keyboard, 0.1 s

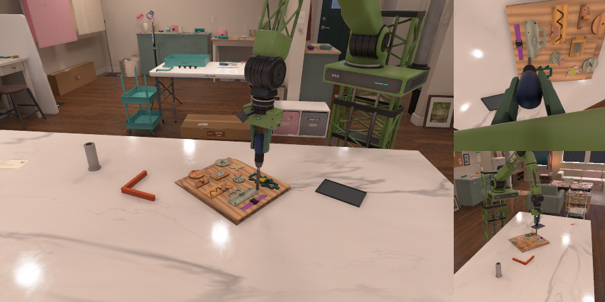R 104 416 823, -1 100 -2, -80 0 60, 34. Base. Camera 593, 0 45 89, 100 0 0

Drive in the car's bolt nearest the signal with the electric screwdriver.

> f1 x10
